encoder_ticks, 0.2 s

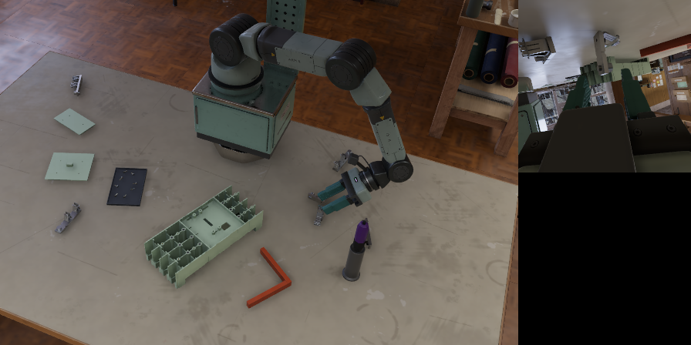R joints -74 71 7 83 -42 81 -10, 204 333 69, 46 -71 -53, 86 51 5, 44. Camera 1344 531 1347, -66 -23 -72, -37 93 4
1203,2858,2127,2996,1567,2969,1930,44

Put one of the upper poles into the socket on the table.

1164,2809,2132,3133,1433,2870,1932,44
